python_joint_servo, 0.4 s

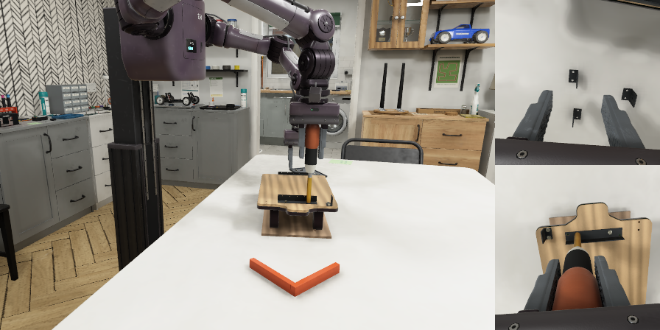R joints 102 38 -121 82 -68 13 32, 550 -262 212, -1 -1 -100, -98 -20 1, 34. L joints 78 22 -107 83 -67 -9 -104, 477 87 92, 0 0 -100, -96 -26 0, 50. Torso joints 814. Base. Camera 633 -1108 395, -27 93 -25, 96 28 1
right.servo_j([1.786, 0.668, -2.119, 1.429, -1.187, 0.219, 0.559])
right.gripper.move(0.034)
left.servo_j([1.362, 0.386, -1.867, 1.440, -1.168, -0.149, -1.820])
left.gripper.move(0.050)
torso.move(0.814)
base.move(0.000, 0.000, 0.000)

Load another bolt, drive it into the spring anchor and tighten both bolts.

right.servo_j([1.772, 0.671, -2.119, 1.425, -1.172, 0.207, 0.557])
right.gripper.move(0.000)
left.servo_j([1.361, 0.383, -1.868, 1.433, -1.168, -0.146, -1.823])
